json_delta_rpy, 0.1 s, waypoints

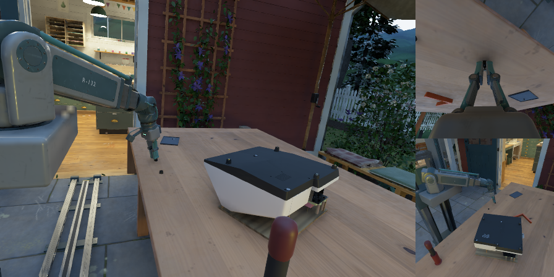R 413 434 787, 22 13 -97, -50 86 0, 6. Base. Camera 261 -583 1163, 35 90 -26, 94 -33 10

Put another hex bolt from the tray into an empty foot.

{"arm": {"position": {"x": -0.8, "y": -1.2, "z": -1.0}, "rotation": {"roll": -0.2, "pitch": 0.6, "yaw": -0.6}}, "base": {"forward": 0.0, "left": -0.2, "turn_left": 0.0}}
